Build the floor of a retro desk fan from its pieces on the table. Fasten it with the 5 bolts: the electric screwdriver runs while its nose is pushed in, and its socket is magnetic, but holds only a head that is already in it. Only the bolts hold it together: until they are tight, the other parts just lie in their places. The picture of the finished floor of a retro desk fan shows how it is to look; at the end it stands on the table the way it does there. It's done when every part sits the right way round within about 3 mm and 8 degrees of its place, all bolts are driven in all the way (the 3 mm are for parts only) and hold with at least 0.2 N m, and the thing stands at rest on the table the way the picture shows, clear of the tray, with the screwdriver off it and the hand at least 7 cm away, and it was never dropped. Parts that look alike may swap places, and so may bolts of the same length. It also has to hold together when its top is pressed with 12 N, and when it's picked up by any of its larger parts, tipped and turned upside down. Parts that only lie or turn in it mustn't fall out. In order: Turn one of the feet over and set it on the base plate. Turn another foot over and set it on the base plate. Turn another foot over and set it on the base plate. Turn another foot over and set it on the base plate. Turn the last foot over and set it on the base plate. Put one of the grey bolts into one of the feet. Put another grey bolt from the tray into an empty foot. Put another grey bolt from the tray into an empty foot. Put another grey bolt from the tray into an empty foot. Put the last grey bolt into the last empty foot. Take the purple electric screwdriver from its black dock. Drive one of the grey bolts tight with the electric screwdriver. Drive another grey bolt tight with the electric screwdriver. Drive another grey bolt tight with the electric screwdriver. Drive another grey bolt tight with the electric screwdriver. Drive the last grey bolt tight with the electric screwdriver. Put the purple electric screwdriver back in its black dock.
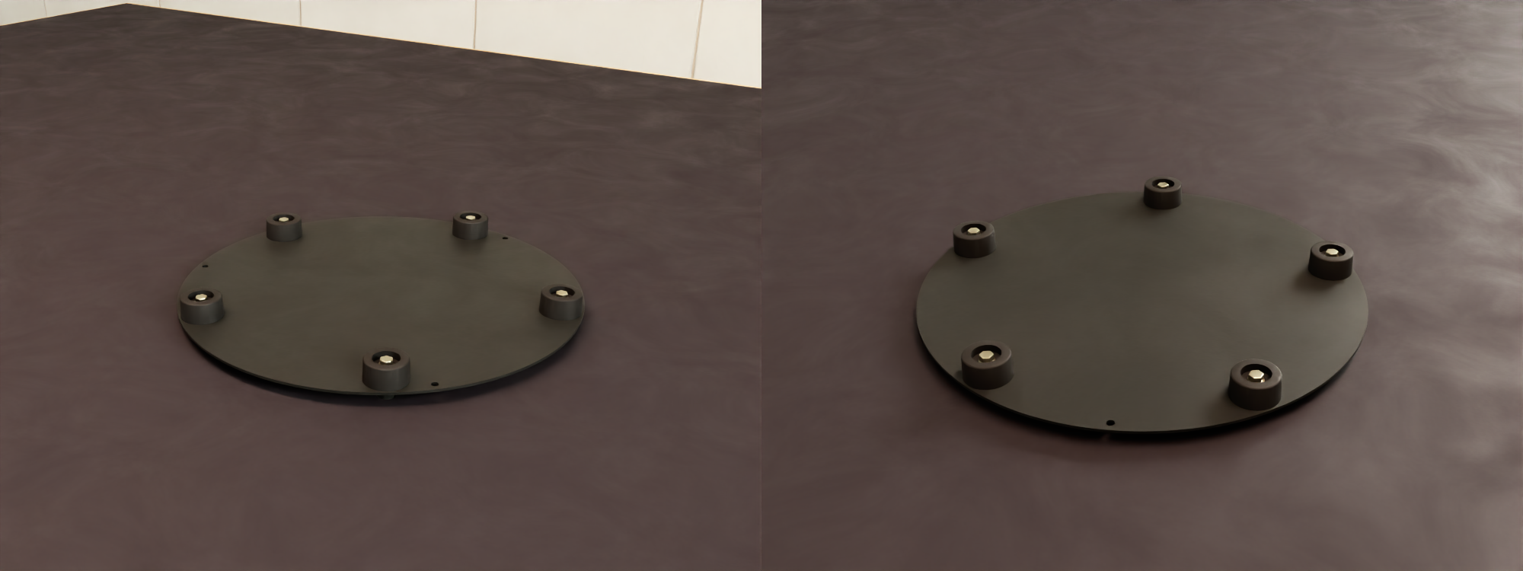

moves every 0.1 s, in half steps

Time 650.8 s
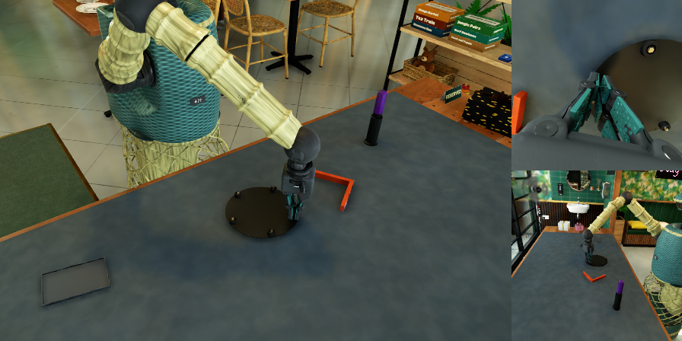C538 R534694463502599510402500519006e440570493

R500504500
hold
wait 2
R502500501
hold
R501502503
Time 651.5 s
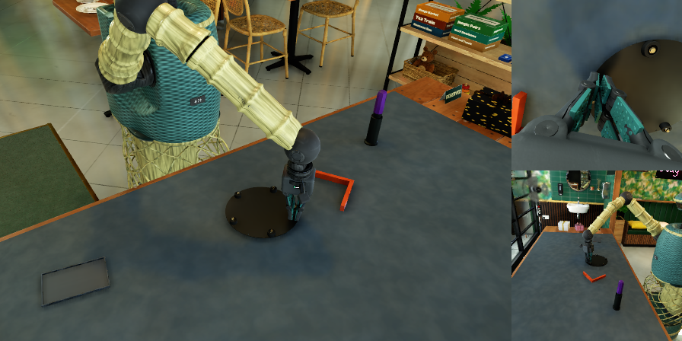C538 R535695463502599510402500519006e440570493

R499502502
R500502500
R500504500
R500506500
hold
R500500500
hold
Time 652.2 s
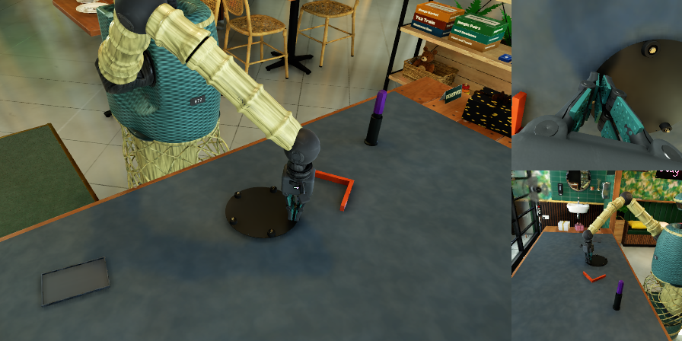C538 R534695463502599511402500519006e440570493

hold
hold
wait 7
R500502500
hold
R500504500
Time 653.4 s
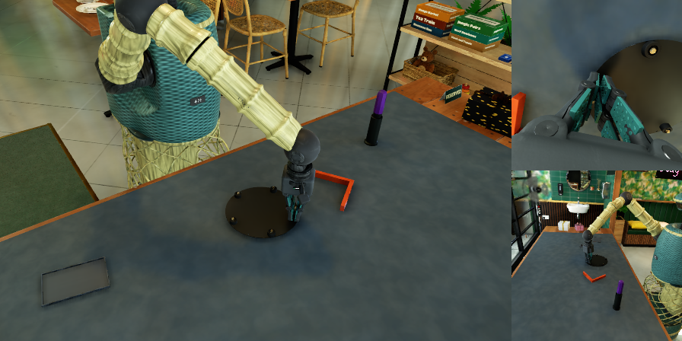C538 R534695463502599510402500519006e440570493

hold
R499502502
hold
hold
R502500501
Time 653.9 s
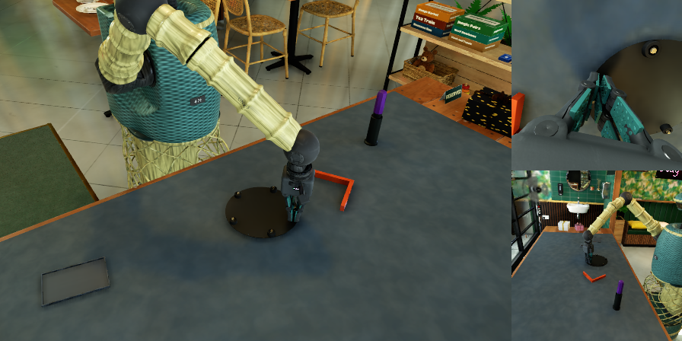C538 R534696463502599510402500519006e440570493

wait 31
R500500500500500500506
hold
hold
hold
hold
hold
